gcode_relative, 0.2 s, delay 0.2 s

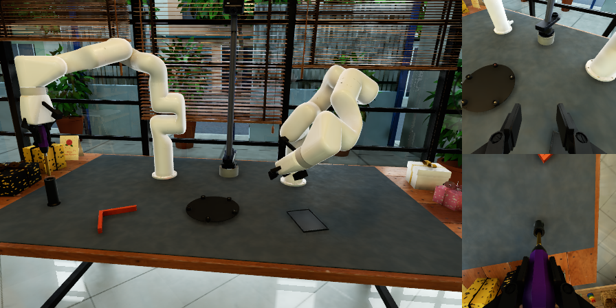R 431 -665 284, 0 1 -100, 98 -20 0, 29. L 399 228 169, -64 -46 -62, -57 82 -1, 52. Camera 1378 136 528, -95 -9 -29, -10 100 2

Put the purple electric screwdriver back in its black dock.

T1 G91 G1 X0.9 Y-0.8 Z-12.8 A0.0 B0.0 C0.0 S0.4
